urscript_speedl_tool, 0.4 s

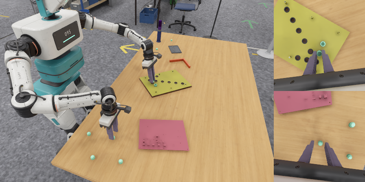R -119 744 547, 0 100 1, -34 1 -94, 40. L 111 743 1004, 18 98 -11, -51 0 -86, 18. Base. Camera 783, 0 64 76, 100 0 0

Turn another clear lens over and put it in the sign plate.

speedl(in_tool([-0.007, 0.009, 0.041, 0.00, 0.00, 0.00]), a=5) # right
rq_move(196) # right
speedl(in_tool([-0.008, -0.001, 0.014, 0.00, 0.00, 0.00]), a=5) # left
rq_move(254) # left
set_base([0.000, 0.000, 0.000])
